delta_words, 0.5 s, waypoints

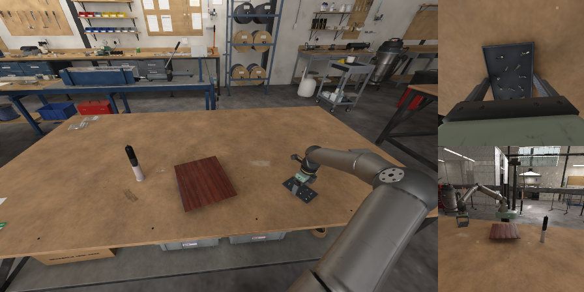R 419 681 555, 0 100 0, 82 0 57, 96. Base. Camera 1456, 0 60 80, 100 0 0

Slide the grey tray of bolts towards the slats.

R left 60 up 11 away 10 tipaway 0 close 10 B500500500
